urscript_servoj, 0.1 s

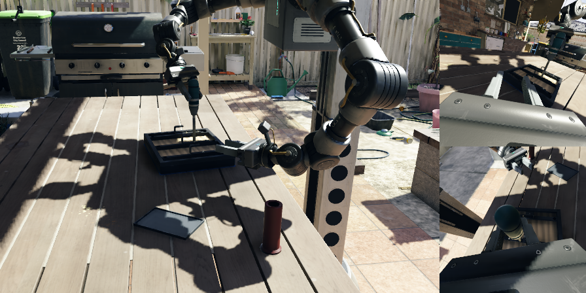R joints 77 19 -102 96 -40 23 -134, 397 38 210, -43 64 -63, 83 55 -1, 36. L joints -22 60 -55 103 45 31 -140, 312 323 132, 81 -58 -2, -58 -81 1, 40. Torso joints 838. Base. Camera 407 1458 543, -7 -94 -34, -100 7 2
servoj([1.3372, 0.3338, -1.7874, 1.6784, -0.6964, 0.4070, -2.3389]) # right
rq_move(171) # right
servoj([-0.3769, 1.0508, -0.9676, 1.8012, 0.7847, 0.5461, -2.4477]) # left
rq_move(161) # left
set_torso([0.838])
set_base([0.000, 0.000, 0.0000])

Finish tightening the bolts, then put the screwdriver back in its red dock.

servoj([1.3422, 0.3428, -1.7776, 1.7007, -0.6975, 0.3943, -2.3201]) # right
rq_move(194) # right
servoj([-0.3780, 1.0521, -0.9679, 1.8041, 0.7857, 0.5456, -2.4494]) # left
